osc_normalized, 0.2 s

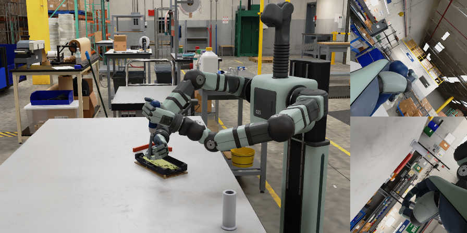R 678 59 127, 91 32 -24, -33 94 0, 0, tips 15 32 91, 16 42 92, 6 38 53, -8 36 47. L 691 63 331, 39 -81 43, -87 -48 -12, 0, tips 31 -53 86, 16 -30 65, 5 -27 63, -7 -23 60. Base. Camera 1215 1365 589, -43 -88 -22, -90 44 -1

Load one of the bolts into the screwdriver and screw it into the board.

[0.001, 0.005, 0.003, 0.000, 0.000, 0.000, 0.99, 0.000, 0.000, 0.000, 0.000, 0.000, 0.000, 0.000, 0.000, 0.000, 0.000, 0.000, 0.000, 0.000, 0.000, 0.000, 0.000, 0.000, 0.000, 1.00, 0.000, 0.000, 0.000, 0.000, 0.000, 0.000, 0.000, 0.000, 0.000, 0.000, 0.000, 0.000, 0.000, 0.000, 0.000]
